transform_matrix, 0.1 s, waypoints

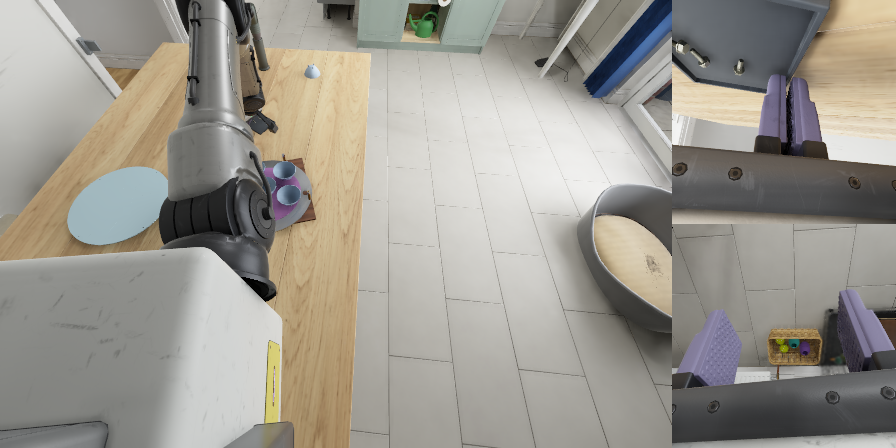R 318 -425 161, 0 17 -99, 100 -5 0, 76. L -94 854 25, -40 39 -83, -67 -74 -2, 3. Base. Camera 166 67 628, 4 50 -87, 100 -8 0
right matrix: 0.053 0.999 0.005 0.318 0.985 -0.053 0.167 -0.425 0.167 -0.004 -0.986 0.161; gripper: 0.076
left matrix: 0.621 -0.674 -0.401 -0.094 -0.548 -0.739 0.393 0.854 -0.561 -0.024 -0.827 0.025; gripper: 0.003
base: 0.000 0.000 0.000

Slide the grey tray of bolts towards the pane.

right matrix: 0.050 0.999 -0.005 0.316 0.987 -0.048 0.154 -0.427 0.153 -0.012 -0.988 0.161
left matrix: 0.605 -0.677 -0.420 -0.122 -0.555 -0.736 0.388 0.833 -0.572 -0.001 -0.820 0.024; gripper: 0.000
base: 0.000 0.000 -0.001
